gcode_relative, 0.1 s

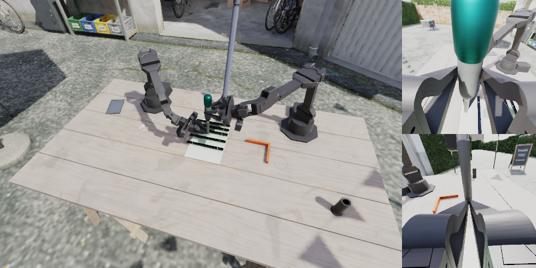R 408 -4 955, 11 96 -26, 99 -11 -1, 1. L 408 5 1091, 6 -96 -26, -100 -6 0, 29. Camera 1066 196 1683, -64 -22 -73, -29 96 -3

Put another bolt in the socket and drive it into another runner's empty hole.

T1 G91 G1 X0.4 Y0.0 Z0.0 A0.1 B0.1 C2.0 S0.0
T2 G91 G1 X-0.2 Y0.5 Z0.4 A0.0 B0.0 C-1.8 S19.0
